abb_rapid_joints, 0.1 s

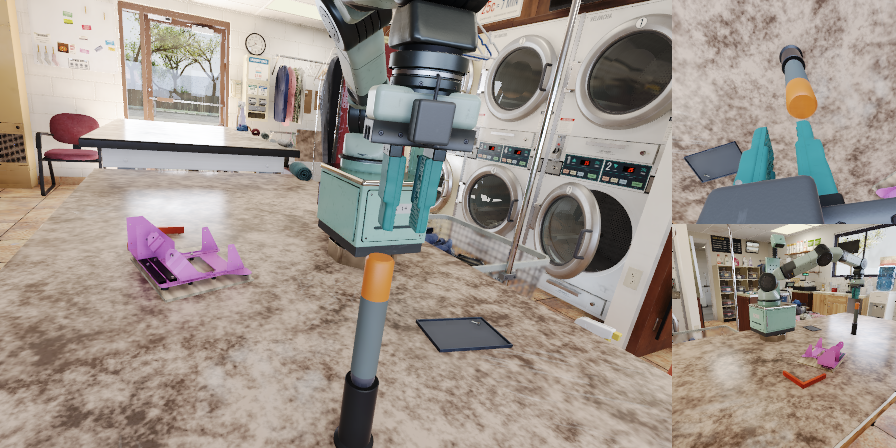R joints -46 60 45 54 -39 80 11, 279 536 278, -1 -3 -100, 94 -33 0, 22. Camera 500 835 371, -42 -86 -28, -91 41 10
MoveAbsJ [-45.9,60.1,45.0,54.1,-38.6,79.6,11.2], vmax, fine, tool0;
g_MoveTo 22.2;

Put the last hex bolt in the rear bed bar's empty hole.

MoveAbsJ [-46.4,60.3,47.4,57.5,-40.3,81.2,1.5], vmax, fine, tool0;
g_MoveTo 11.9;
